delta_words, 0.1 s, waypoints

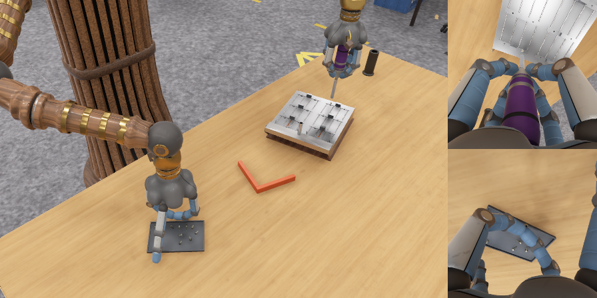R -131 846 645, -1 100 0, 97 0 -23, 0, tips 0 -8 162, 133 0 167, 0 7 162, -133 0 168. L 384 679 1128, 0 100 -4, -82 -2 -57, 22, tips 0 21 177, 22 0 178, 0 -20 177, -19 0 178. Base. Camera 1630, 0 68 74, 100 0 0

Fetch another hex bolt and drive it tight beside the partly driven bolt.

R right 6 down 8 away 9 ccw 12t500502498i500500500m500498498r500500500 L left 1 up 1 near 1 tipnear 1 ccw 1 close 15t501483490i469500479m501528482r529499481 B500500500
